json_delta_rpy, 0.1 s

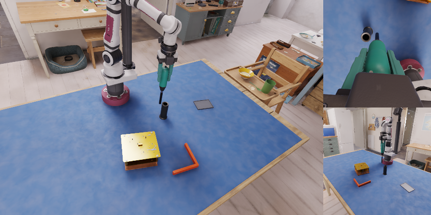R 288 140 298, 0 -1 -100, -27 -96 1, 36. Camera 864 -286 812, -57 43 -70, 51 85 11

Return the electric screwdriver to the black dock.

{"arm": {"position": {"x": -5.2, "y": 15.1, "z": -6.1}, "grip": 0.00}}
